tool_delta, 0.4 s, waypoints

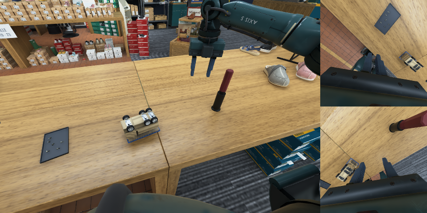R 158 256 482, 0 100 -1, 99 0 -13, 50. L -376 221 193, 0 100 0, 63 0 78, 12. Base. Head -16 42. Camera 502, 0 67 74, 100 0 0

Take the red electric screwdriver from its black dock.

R573637466500500543499 L500500500 B500500500 E501500
